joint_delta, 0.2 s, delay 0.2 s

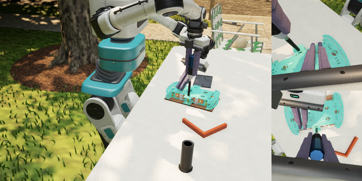R joints 115 24 -114 111 -72 70 22, 391 -74 175, 0 1 -100, 84 -55 0, 28. L joints 53 28 -69 95 -81 74 -67, 343 -37 71, -39 -59 -71, -84 54 0, 9. Torso joints 347. Base. Camera 451 -1186 658, -25 85 -47, 96 27 -1

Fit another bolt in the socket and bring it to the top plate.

R495499498499495496501490 L500500500499500500499501 B500500500
